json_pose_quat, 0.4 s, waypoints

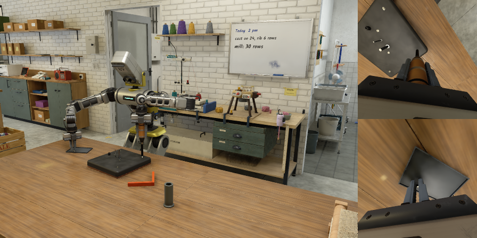R 456 -198 15, 0 0 -100, -92 39 0, 8. L 372 327 185, 0 0 -100, -55 83 0, 35. Base. Camera 1606 1366 666, -82 -52 -24, -54 84 0
{"right": {"position": [0.456, -0.198, 0.015], "rotation": [0.002, -0.551, 0.834, -0.001], "gripper": 0.008}, "left": {"position": [0.372, 0.327, 0.185], "rotation": [0.001, -0.290, 0.957, -0.002], "gripper": 0.035}, "base": [0.000, 0.000, 0.000]}

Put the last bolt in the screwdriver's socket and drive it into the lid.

{"right": {"position": [0.456, -0.199, 0.015], "rotation": [0.003, -0.551, 0.834, -0.001], "gripper": 0.000}, "left": {"position": [0.370, 0.328, 0.186], "rotation": [0.001, -0.290, 0.957, -0.003], "gripper": 0.025}}
